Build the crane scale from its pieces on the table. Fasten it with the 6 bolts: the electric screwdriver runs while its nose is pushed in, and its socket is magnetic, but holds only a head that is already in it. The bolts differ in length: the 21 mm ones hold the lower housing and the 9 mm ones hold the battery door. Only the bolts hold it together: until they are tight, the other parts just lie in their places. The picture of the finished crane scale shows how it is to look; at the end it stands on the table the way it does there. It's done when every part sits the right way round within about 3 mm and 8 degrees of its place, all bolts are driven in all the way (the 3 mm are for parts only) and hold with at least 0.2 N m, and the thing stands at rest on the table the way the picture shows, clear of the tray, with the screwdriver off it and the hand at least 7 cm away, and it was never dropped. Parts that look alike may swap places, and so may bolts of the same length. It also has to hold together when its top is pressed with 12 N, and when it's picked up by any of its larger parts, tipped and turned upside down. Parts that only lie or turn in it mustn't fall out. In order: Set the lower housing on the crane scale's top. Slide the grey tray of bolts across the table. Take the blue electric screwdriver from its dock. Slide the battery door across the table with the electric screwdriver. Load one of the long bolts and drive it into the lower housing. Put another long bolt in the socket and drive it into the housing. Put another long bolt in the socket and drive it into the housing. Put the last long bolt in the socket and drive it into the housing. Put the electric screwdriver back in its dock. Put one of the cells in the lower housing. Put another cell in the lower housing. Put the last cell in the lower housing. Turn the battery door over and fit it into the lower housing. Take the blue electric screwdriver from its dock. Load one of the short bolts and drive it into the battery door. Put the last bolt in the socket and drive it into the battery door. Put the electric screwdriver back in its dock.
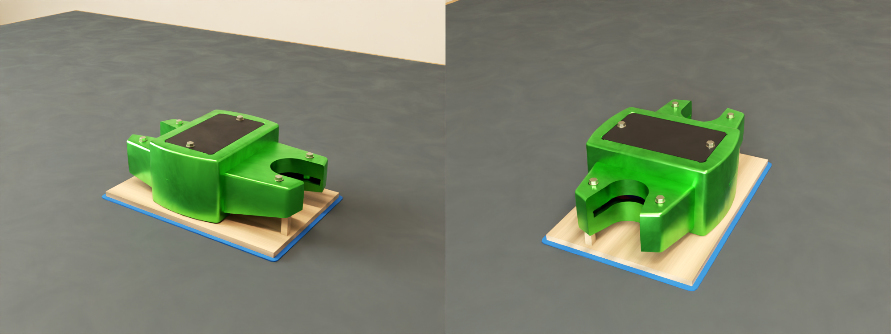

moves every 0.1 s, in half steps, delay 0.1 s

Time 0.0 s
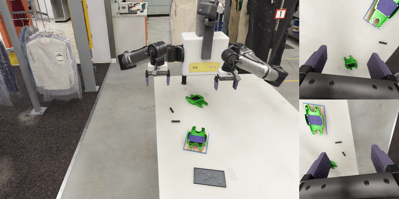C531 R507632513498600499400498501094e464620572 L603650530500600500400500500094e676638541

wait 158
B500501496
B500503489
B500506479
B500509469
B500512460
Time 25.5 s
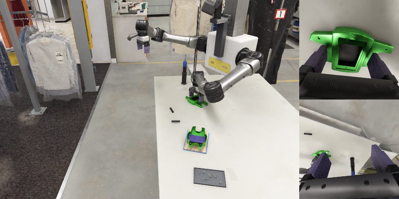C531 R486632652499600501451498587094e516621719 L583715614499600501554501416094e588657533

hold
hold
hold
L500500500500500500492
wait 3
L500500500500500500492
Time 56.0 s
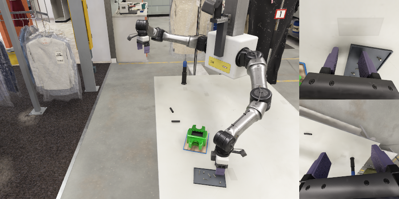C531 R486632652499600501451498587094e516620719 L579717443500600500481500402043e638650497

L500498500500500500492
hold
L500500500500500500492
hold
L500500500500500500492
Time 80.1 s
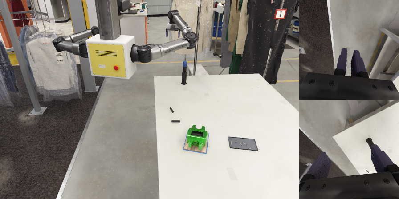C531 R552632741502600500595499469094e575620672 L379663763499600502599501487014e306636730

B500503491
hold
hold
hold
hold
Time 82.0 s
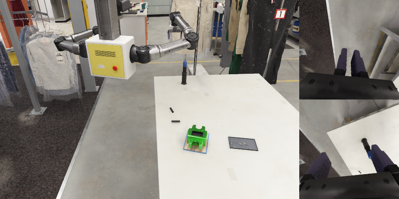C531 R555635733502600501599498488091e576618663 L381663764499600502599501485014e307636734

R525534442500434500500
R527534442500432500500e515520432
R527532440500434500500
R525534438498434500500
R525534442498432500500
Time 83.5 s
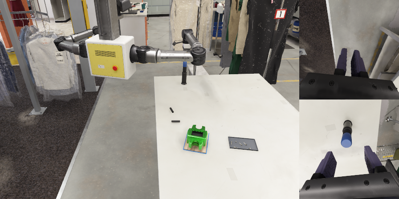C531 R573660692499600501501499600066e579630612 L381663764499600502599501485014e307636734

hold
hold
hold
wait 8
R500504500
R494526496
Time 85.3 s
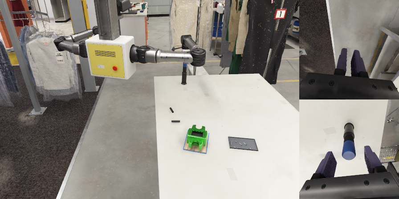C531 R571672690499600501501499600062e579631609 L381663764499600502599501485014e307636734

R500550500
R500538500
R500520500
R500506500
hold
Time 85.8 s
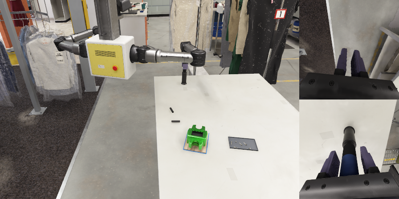C531 R571684690499600501501499600050e579632608 L381663764499600502599501485014e307636734

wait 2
R500500500500500500460
R500500500500500500460
R500500500500500500460
hold
R500500500500500500460
R500500500500500500462
hold
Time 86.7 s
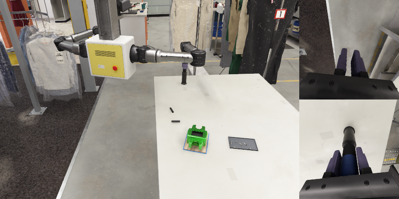C531 R571684690499600501501499600031e579632608 L381663764499600502599501485014e307636734

hold
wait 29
R500490500
R500464500
R502438500
R502420500
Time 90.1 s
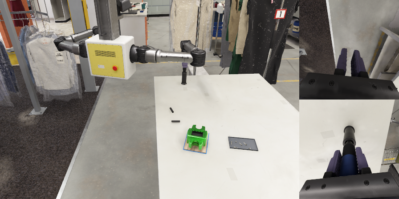C531 R571679690499600501501499600031e579632608 L381663764499600502599501485014e307636734

R502414500
R500414500
R504420494500500498500
R516428480500502494500
R534446462500502486500
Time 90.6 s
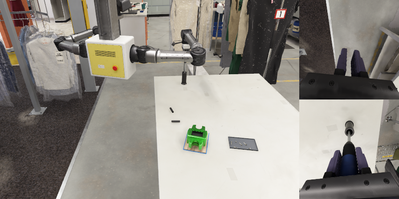C531 R571658689500600501501499600031e579630609 L381663764499600502599501485014e307636734

R555474441498504478500
R567498427498506474500
R571508419498506472500e469512422
R571508419498506472500 Le500496500
R569506419498506470500e463512428
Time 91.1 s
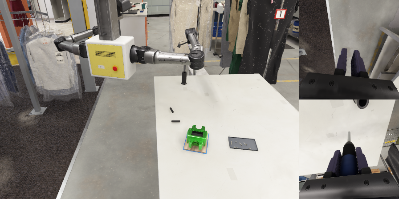C531 R587654672521598500505499600031e574630596 L381664764499600502599501485014e307637734

R569504421498506470500 Le500492498
R569508421498506470500e459514434
R571504419498506470500 Le500494498
R571508417496506472500e457520444
R571504417496506472500 Le498490498
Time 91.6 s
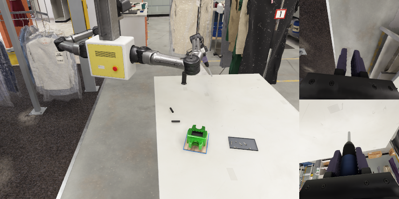C531 R606655651546589496511499599031e563632577 L381663764499600502599501485014e307637734

R571508417496506472500e457518452
R571502417496504470500 Le498490498
R569508419496506470500e458514462
R569502419496506470500 Le498492498
R569504419494506470500e466516472
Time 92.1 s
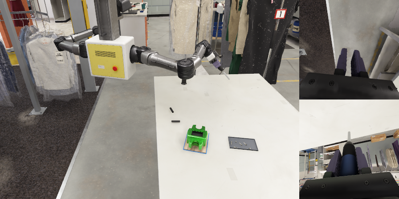C531 R624657629566574491516499599031e552633565 L381664764499600502599501485014e307636734

R569500417494504470500
R567506419494506472500e474518480
R565502421494506472500
R561502431496504474500
R547500446496502480500e490512494
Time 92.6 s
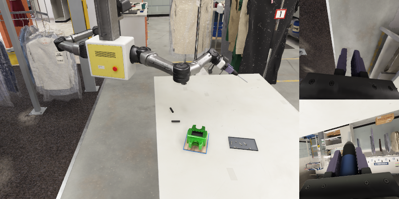C531 R642658607582555483521499598031e545636559 L381663764499600502599501485014e307637734

R524500472
hold
hold
hold
hold
R502500502500500498500 B500499499
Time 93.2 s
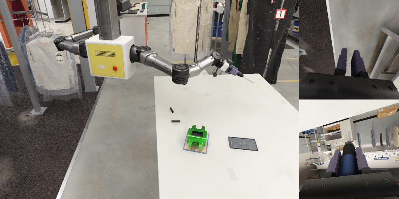C531 R646658602585550482521499598031e543637558 L381663764499600502599501485014e307636734

B501497494
R500498500 B502493486
B503489478
B505485470
B508481462
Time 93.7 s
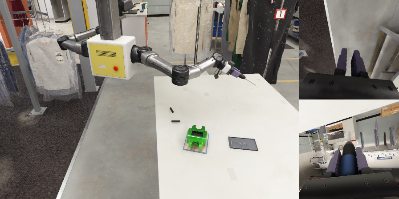C531 R647658592584549478526499597031e543638554 L390663766499600502598501481014e313636738

B510477455
B511473449
B514470442
B518467436
B521464431
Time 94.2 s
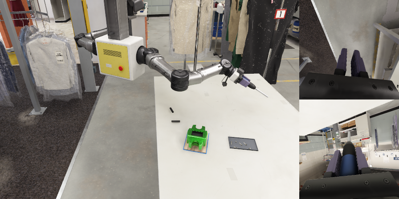C531 R649658553579549463543499590031e540638536 L428664771499600502593501463014e345636757

B524462427
B528461423
B532460420
R502498500 B536460417
B540461415
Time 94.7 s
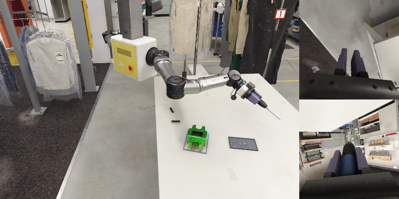C531 R642658501566549443566499575031e531638515 L489663772500600502579501439014e403636780

B543463414
B545466414
B547469414
B548472415
B548476417
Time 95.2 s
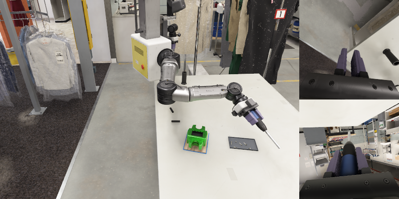C531 R619658455545549425586499551031e518638502 L559663760500600502556501417014e479636793

B547481420
B545485423
B543488427
B540491432
B537494437
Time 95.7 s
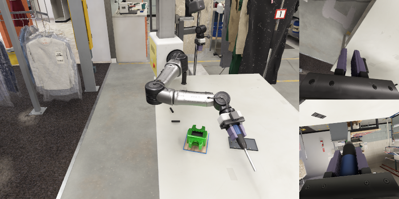C531 R588658430522549416597499525031e504638502 L615663739501600502531501405014e549636793

B532496443
B528498450
B524499457
B520500464
B515501471
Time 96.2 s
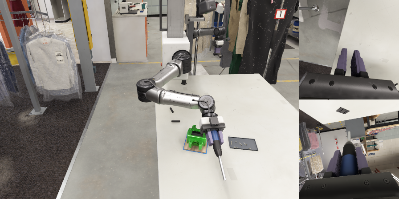C531 R562658422506549413600499506031e493638509 L648663721501600502512501401014e596636785

B511501479
B507500486
hold
hold
hold
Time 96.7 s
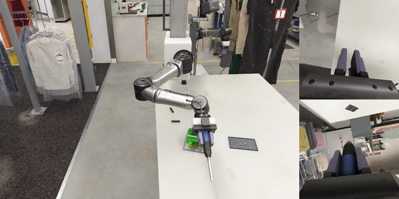C531 R554658421501549413600499500031e489638513 L656663715501600501507501400014e611636781

hold
hold
hold
hold
hold
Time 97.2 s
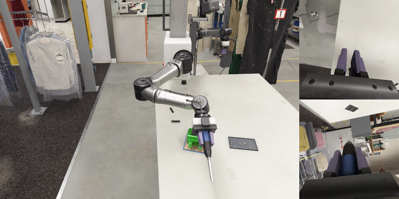C531 R554658421501549413600499500031e489638513 L656663715501600501507501400014e611636781

hold
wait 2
R500500500 L500502500
R500508500 L500510500
R500522500e500524500 L500524500e500524500
R500538500e500544500 L500538498e502542500
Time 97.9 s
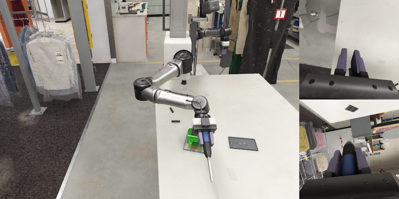C531 R554659421501549413600499500031e489638513 L656664715502600501507501400014e611636781

R500550500e500556500 L500552498e502556500
R500556500e500560500 L500558500e500560500
R500562500e500566500 L500564500e500566500
R500564500e500566500 L500564500e500566500
R500560498e498562498 L500560500e502562500
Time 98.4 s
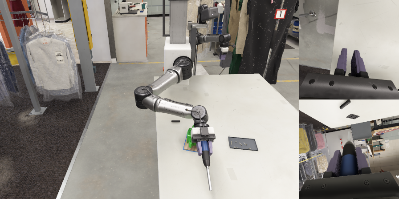C531 R554673422501549413600499500031e489652513 L656678715501600501507501400014e611650781

R500552498e498554498 L500554498e502554502
R500538500e498542498 L500542498e502542502
R500524500 L500526500
L500510500
hold
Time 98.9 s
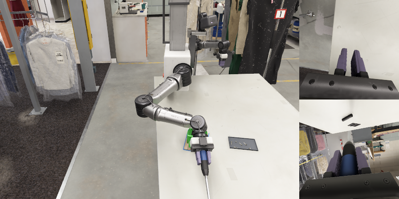C531 R554685421501549413600499500031e489664513 L656690715501600501507501400014e610663781

hold
hold
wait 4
R500498498
R500492476
R503486448
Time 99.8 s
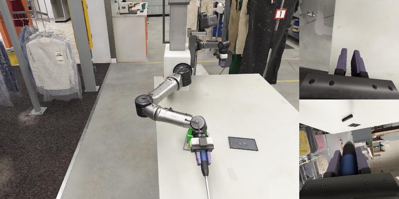C531 R554685421501549413600499500031e489664513 L656691715501600501507501400014e610663781

R507478422e542490464
R511476410
R509486410
R507502414e558494463
R503522428
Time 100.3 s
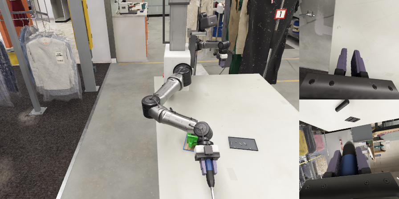C531 R556681402501549413600499500031e500660504 L656691715501600501507501400014e610663781

R501536442
R498542454
R500540462
R502528476
hold
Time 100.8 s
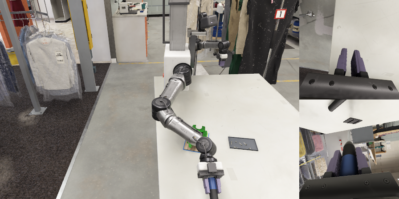C531 R556690387501549413600499500031e512661498 L656691715501600501507501400014e610663781

hold
hold
R498500500
hold
hold
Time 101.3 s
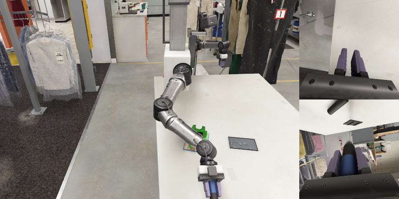C531 R556691386501549413600499500031e513661497 L656691715501600501507501400014e610663781

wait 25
R500500492
R502504476e526504490
R502508460 Le500500500
R505508452
R503510450
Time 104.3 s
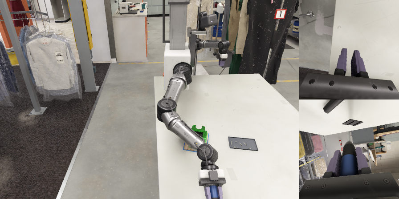C531 R556693380501549413600499500031e518661495 L656691715501600501507501400014e610662781

R503506452
R502510458
R502516472
R500518484
R498520492
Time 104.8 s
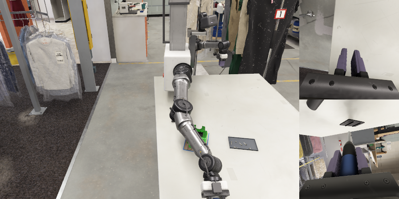C531 R557697370501549413600499500031e536660490 L656691715501600501507501400014e610663781

R500516496
hold
hold
hold
hold
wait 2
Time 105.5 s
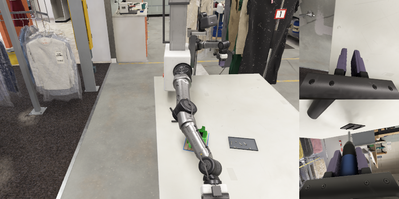C531 R557700370501549413600499500031e540660490 L656691715501600501507501400014e610663781

hold
R500500500
R498504500
R498506498
R500508498
R502508498
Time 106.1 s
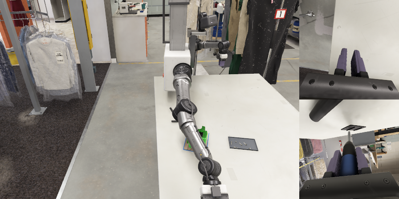C531 R556701370501549413600499500031e540660490 L656691715501600501507501400014e610663781

R500508498
R500506498
R500498500
hold
hold
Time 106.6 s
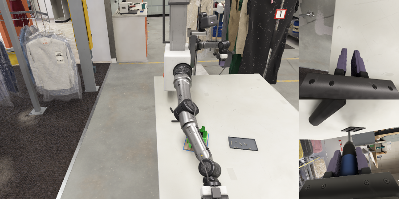C531 R556702370501549413600499500031e542660489 L656691715501600501507501400014e610663781

hold
hold
hold
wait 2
R502498502
R508500508
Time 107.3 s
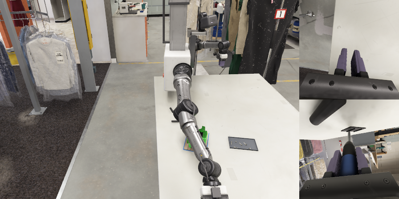C531 R556702370501549413600499500031e542660489 L656691715501600501507501400014e610663781

R516500516
R526498526502500500500
R534496536504500500500
R538496538506498500500
R536498538
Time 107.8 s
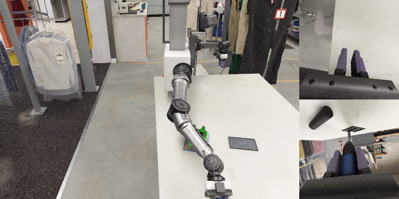C531 R562701376500550414600500499031e533660491 L656691715501600501507501400014e610663781

R536500538506500500500
R536500540506500498500
R538500540506498498500
R536500540508498500500
R538500538508500500500
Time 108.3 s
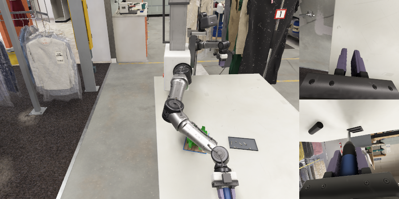C531 R571701386500553415600499500031e526660492 L656691715501600501507501400014e610663781

R538502538508500500500
R538502538508498498500
R530502534508498498500
R516502520
hold
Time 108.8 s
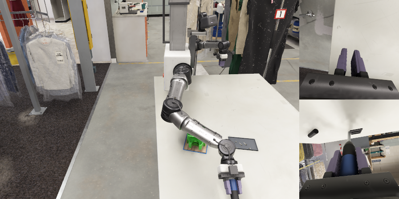C531 R580700395500555416600499500031e524660493 L656691715501600501507501400014e610663781

R500504500506500500500
hold
hold
Re516436494
hold
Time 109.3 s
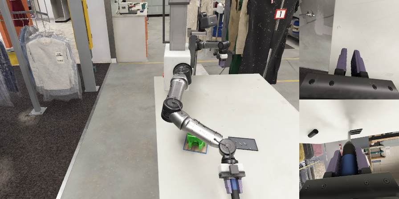C531 R580700395500555417600499499031e524659493 L656691715501600501507501400014e610663781

R500508500
hold
hold
hold
hold
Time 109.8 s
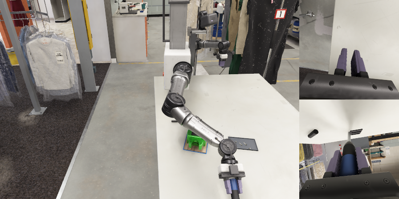C531 R580700395500555417600499500031e526651492 L656691715501600501507501400014e610661781

hold
hold
hold
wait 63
R498488500
R496466494
